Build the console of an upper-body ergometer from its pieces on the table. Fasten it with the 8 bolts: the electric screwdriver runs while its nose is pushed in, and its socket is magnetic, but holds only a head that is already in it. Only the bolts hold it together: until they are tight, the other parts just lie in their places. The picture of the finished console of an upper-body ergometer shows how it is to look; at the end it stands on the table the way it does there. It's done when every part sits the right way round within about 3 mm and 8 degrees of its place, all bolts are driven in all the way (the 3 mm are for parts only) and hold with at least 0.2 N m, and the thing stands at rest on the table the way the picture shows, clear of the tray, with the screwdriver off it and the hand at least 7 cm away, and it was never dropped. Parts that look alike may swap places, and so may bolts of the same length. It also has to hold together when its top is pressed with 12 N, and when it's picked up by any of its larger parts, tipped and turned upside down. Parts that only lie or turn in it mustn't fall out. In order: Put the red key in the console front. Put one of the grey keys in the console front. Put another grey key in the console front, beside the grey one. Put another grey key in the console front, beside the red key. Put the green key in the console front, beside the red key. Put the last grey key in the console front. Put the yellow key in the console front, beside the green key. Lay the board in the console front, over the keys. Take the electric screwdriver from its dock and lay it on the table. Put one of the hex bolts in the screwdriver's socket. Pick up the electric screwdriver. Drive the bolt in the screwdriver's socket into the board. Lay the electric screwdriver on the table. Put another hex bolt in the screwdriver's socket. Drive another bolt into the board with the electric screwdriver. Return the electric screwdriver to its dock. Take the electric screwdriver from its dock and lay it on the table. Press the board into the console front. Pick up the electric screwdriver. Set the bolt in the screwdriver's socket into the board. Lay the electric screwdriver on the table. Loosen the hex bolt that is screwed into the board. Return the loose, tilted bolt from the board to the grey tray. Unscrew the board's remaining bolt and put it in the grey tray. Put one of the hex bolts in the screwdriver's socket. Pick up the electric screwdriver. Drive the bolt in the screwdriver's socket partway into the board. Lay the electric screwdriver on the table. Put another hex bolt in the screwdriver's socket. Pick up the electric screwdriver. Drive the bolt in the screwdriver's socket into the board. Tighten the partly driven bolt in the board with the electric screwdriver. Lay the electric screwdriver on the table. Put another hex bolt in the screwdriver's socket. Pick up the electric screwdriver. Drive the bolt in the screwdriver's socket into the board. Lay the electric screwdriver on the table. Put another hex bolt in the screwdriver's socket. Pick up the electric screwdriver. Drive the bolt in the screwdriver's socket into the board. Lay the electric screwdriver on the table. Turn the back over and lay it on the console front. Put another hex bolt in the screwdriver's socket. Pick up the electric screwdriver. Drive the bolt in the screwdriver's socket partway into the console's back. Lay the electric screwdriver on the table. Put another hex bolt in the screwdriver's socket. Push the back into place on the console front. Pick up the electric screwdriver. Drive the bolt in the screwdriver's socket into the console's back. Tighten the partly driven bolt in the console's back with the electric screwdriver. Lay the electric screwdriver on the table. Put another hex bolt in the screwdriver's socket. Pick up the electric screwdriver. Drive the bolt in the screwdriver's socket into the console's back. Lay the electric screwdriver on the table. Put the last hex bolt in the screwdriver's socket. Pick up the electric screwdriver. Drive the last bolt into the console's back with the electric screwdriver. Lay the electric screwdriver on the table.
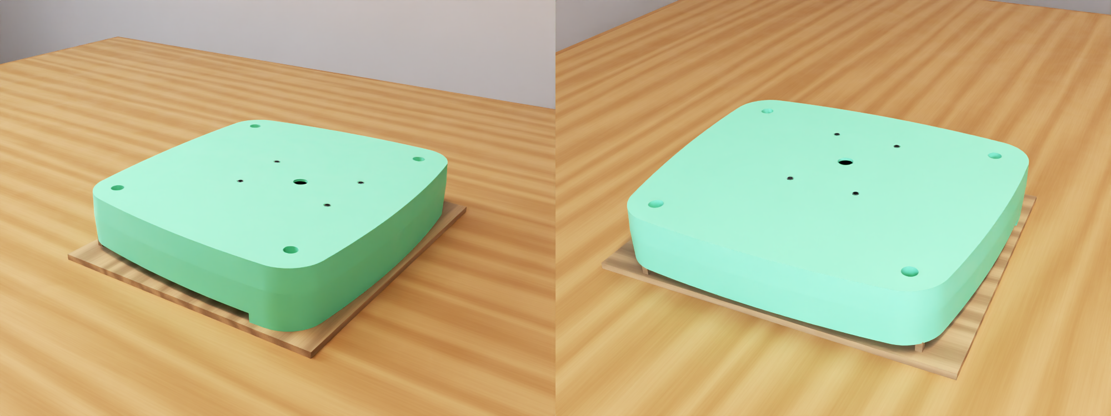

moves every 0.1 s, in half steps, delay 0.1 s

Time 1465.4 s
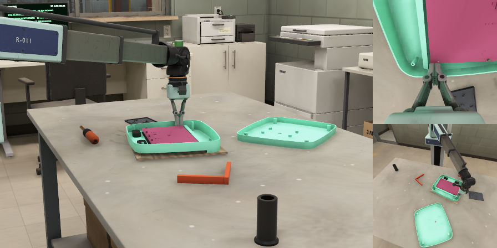C513 R492610707500600491403498476000e476548693

hold
hold
hold
R501514497
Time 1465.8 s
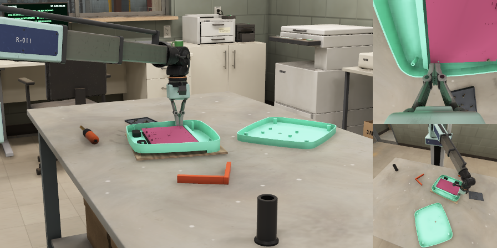C513 R492610707500600491403498476000e476548693

R501510497490500497500
R501506497
R500506500491500499500
R500504500493500498500
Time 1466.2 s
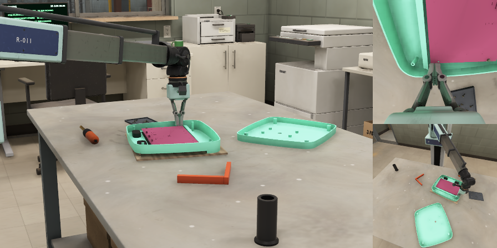C513 R492610707500600491403498476000e476548692

hold
R500504500493500498500
R500504500496500500500
hold
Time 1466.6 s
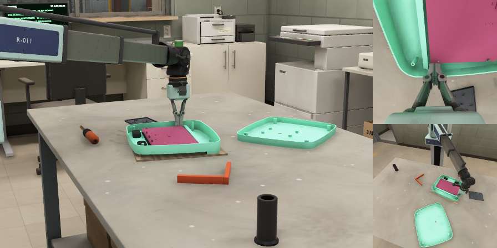C513 R492610706500600492403498476000e476548692

R500502500498500501500
R500502500500500500500
hold
R500502500503500501500
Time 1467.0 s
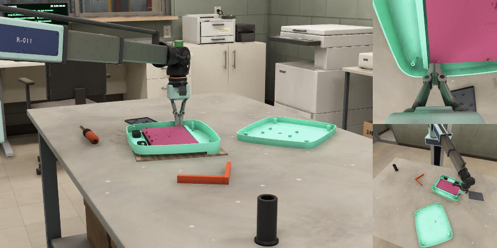C513 R492610706500600492403498476000e476548692

hold
R500502500504500500500
hold
hold
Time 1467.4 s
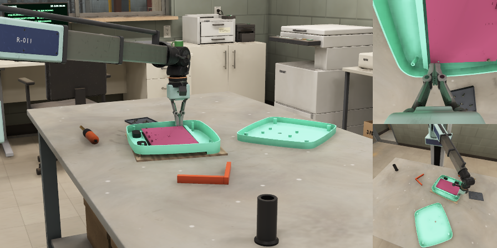C513 R492610706500600493403498476000e476548691

hold
hold
hold
hold
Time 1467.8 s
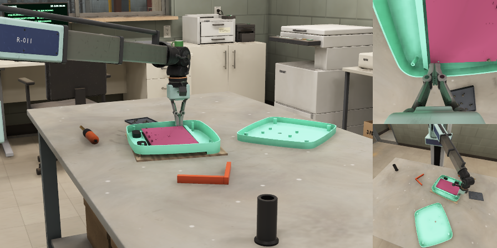C513 R492610706500600493403498476000e476547691

hold
R500500500
hold
hold
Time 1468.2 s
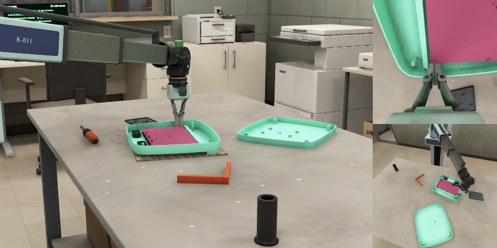C513 R492610706500600494403498476000e476547691

hold
hold
hold
hold
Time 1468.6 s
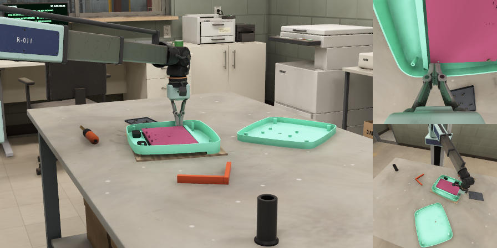C513 R492610706500600494403498476000e476547691

hold
hold
hold
hold
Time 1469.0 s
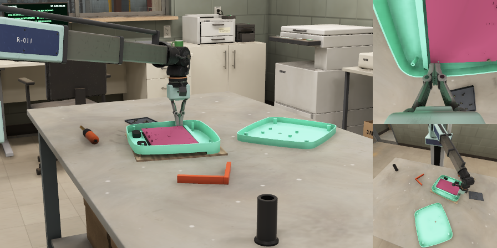C513 R492610706500600494403498476000e476547691

hold
hold
hold
hold
